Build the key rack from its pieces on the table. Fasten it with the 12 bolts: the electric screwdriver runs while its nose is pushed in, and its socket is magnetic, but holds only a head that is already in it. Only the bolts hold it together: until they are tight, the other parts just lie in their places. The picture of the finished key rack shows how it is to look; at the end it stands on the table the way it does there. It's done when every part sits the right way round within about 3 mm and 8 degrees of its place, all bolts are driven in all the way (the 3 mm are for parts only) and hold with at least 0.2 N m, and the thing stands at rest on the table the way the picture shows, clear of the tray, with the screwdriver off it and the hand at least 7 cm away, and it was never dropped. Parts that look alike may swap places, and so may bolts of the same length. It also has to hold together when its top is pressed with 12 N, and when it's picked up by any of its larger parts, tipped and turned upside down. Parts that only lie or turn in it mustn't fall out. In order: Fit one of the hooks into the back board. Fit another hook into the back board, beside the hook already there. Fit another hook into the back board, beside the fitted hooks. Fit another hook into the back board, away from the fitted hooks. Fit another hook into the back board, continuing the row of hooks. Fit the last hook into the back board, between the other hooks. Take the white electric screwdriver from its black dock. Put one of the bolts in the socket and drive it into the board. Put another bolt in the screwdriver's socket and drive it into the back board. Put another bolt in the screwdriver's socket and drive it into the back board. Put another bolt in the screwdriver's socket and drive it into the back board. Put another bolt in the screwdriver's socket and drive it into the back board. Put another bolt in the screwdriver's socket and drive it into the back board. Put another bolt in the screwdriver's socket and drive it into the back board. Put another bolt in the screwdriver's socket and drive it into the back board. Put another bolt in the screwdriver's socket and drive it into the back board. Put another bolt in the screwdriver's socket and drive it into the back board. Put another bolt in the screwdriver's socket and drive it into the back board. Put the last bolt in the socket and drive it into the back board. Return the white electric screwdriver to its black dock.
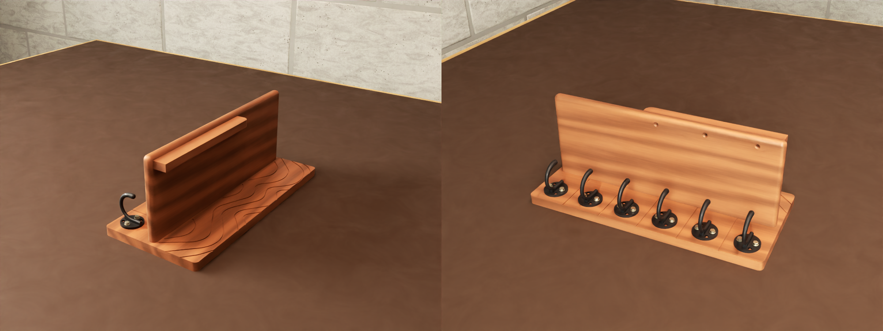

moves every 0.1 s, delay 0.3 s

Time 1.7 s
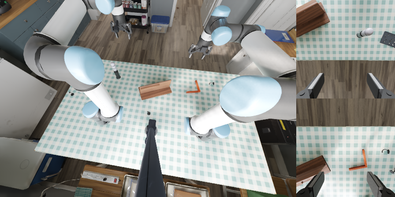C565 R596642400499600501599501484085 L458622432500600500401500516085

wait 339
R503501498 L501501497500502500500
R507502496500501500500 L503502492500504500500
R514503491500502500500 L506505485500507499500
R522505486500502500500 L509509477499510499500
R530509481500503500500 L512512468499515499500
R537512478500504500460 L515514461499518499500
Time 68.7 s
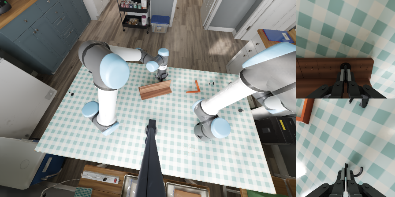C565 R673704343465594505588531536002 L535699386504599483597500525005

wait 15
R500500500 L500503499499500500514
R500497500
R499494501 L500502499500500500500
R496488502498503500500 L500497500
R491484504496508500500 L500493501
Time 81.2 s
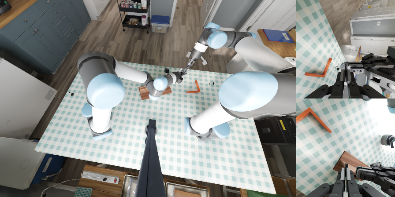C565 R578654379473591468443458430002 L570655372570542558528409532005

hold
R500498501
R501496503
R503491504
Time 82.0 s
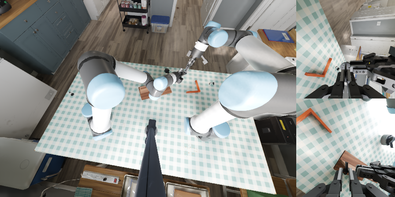C565 R579652380473591468443458430013 L570655372569542558528409532005

R533495497508481506500 L487516511491507516500
R541501494510476507500 L482522514488510521500
R547507493512471507509 L479527515484512526500
R551510492513468508500 L476530517481513528500
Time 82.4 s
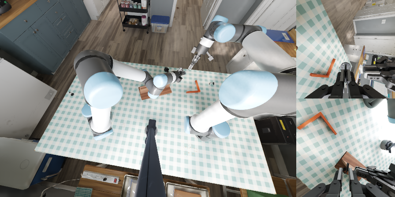C565 R587647381473592470453460421013 L568657374567550554537414534005

R552512492513467507500 L475532519480514529500
R551513492513467506500 L475531519480515527500
R550514491513466506500 L475530518480516526500
R550514491513466505500 L479529514482514522500
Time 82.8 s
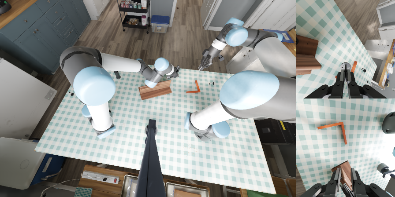C565 R606649378474593476494473404022 L560669381551581530570441540005

R551515491513466504500 L483530510484511518500
R552517491513466503500 L488529505488508514500
R551517490512467503500 L493526502492506509500
R550518489512466502500 L497522500
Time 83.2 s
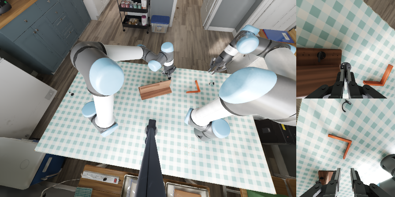C565 R628655374476595482543494410022 L550682389520598497593482532005

R549519490512466501500 L500518498499501502500
R550519491512465501500 L501512497
R551519491512465501500 L501507498
R551520491512465500500 L500503499
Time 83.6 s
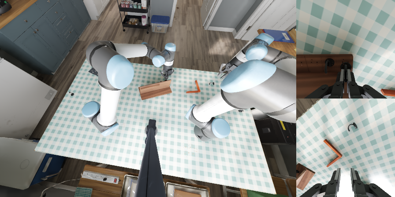C565 R651662369478597490581512443022 L546693390505598483597499525005

R549520492512466499500
R549521491511465498500 L500500500
R548521491511466497500
R549522491511466497500
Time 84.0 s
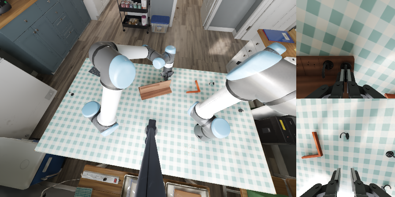C565 R673670365480598497598519494022 L547697389504598483597500524005

R548523492511466497500
R542524493509469496500
R536524494508473496500
R528521496507480497500
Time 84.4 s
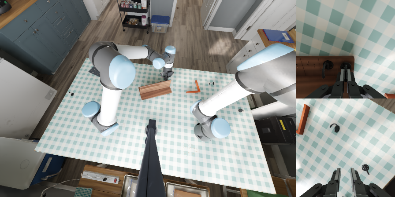C565 R694679360483598504587513547022 L547697389504598483597500525005

R520518497505486497500
R511512499503492498500
R504508501501497499500
R501504501
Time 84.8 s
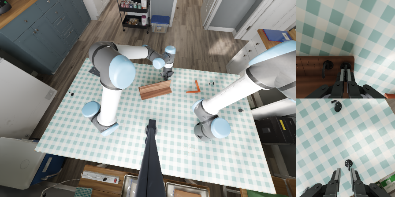C565 R710689357485598509562502578022 L547697389504598483597500525005

hold
hold
hold
hold
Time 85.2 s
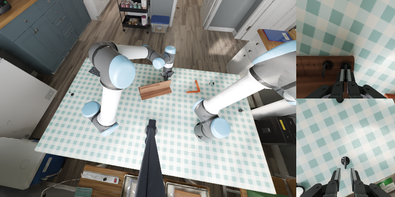C565 R713693357485598511556499583022 L547697389504598483597500524005

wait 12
R500501500
R499504500 L500501500
R499508500 L501502500
R499512500 L500503500
R498515500 L500504500
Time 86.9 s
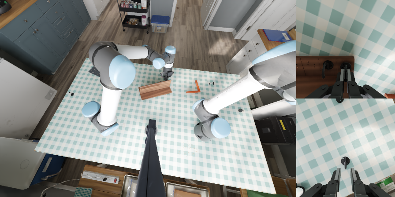C565 R713693357486598511556499583022 L547697389504598483597500525005

R499515500 L500504500
R500513501 L500504500
R500509500 L500502500
R500505500 L500503500
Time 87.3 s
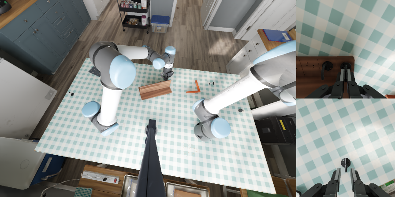C565 R712698357486598511556499583022 L547698389504598483597500524005

hold
hold
R500500500500500500478
hold
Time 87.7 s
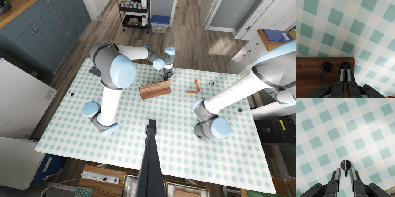C565 R712702357486598511556499583022 L547699389504598483597500524005

hold
hold
hold
hold
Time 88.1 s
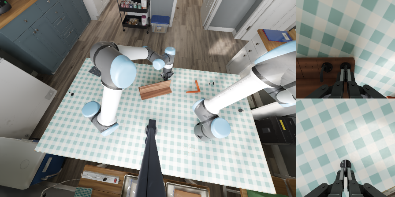C565 R712702357486598511556499583004 L547699389504598483597500524005

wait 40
R500498500 L500501500500500500514
R500496500
R498492501 L500499500
R493489503500498499500 L500496500
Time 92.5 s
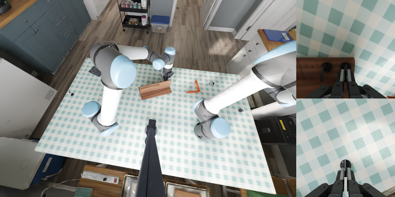C565 R712702357486598511556499583005 L547699389504598483597500524007

R486485506500494499500 L499492501
R479481510500491499500 L499487500500499500500
R471479513500488498500 L496483499500496500500
R462481515500485498500 L491481498500492501500
